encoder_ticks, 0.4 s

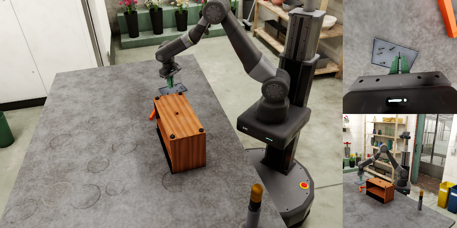R joints 68 47 75 -1 59 -155, 205 -549 47, -2 -1 -100, 100 -3 -2, 6. Torso joints 355. Base. Camera 1167 478 867, -55 -60 -59, -69 72 -8
2822,2588,2896,2033,2714,282,6,355,0,0,2048

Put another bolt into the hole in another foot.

2732,2491,2954,1937,2773,453,0,355,0,0,2048
